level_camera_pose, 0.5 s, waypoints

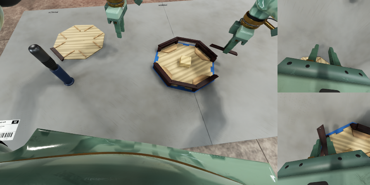R 418 403 421, 0 100 0, -49 0 -87, 21. L -84 368 489, 0 100 0, -24 0 -97, 34. Base. Camera 490, 0 90 43, 100 0 0
R604601355500600500451500413021 L479592372500600500476500403034 B500500500

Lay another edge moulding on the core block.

R605601355500600500451500413018 B495534492
